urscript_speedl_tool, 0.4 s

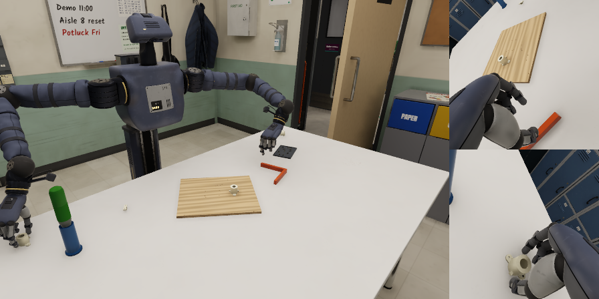R -642 599 672, 0 100 0, -1 0 -100, 27, tips 15 18 124, 15 76 125, 7 44 74, -10 40 66, -21 39 60. L 198 531 1176, 0 100 -1, 73 0 69, 25, tips 15 -19 124, 15 -75 125, 6 -44 75, -10 -40 66, -22 -39 59. Camera 624, 0 41 91, 100 0 0

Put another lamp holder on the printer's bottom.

speedl(in_tool([0.000, 0.000, 0.000, 0.01, -0.01, 0.00]), a=5) # right
rq_move(224) # right
set_thumb([0.003, 0.033, -0.002]) # right
set_index([0.003, -0.030, -0.002]) # right
set_middle([0.000, 0.000, -0.008]) # right
set_ring([0.000, 0.000, -0.008]) # right
set_little([-0.001, 0.000, -0.003]) # right
speedl(in_tool([0.000, 0.000, 0.000, 0.00, 0.00, 0.00]), a=5) # left
rq_move(188) # left
set_thumb([0.000, 0.000, 0.000]) # left
set_index([0.000, 0.000, 0.000]) # left
set_middle([0.000, 0.000, 0.000]) # left
set_ring([0.000, 0.000, 0.000]) # left
set_little([0.000, 0.000, 0.000]) # left
